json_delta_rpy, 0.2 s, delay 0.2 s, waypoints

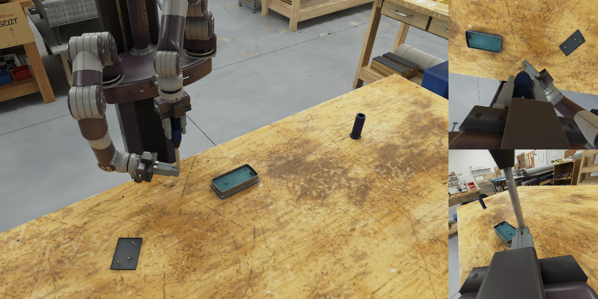R 407 -110 909, 60 78 -14, 79 -61 -1, 3. L 416 -101 1077, 0 -1 -100, 0 -100 1, 37. Base. Camera 1256 -453 1767, -65 41 -65, 53 85 0

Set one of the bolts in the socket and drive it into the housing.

{"right": {"position": {"x": -0.1, "y": -0.4, "z": -0.9}, "rotation": {"roll": -0.1, "pitch": 0.2, "yaw": 0.0}, "grip": 0.18}, "left": {"position": {"x": -0.4, "y": 0.5, "z": 1.8}, "rotation": {"roll": 0.1, "pitch": 0.1, "yaw": 0.0}, "grip": 0.29}, "base": {"forward": -0.1, "left": -0.6, "turn_left": 0.0}}
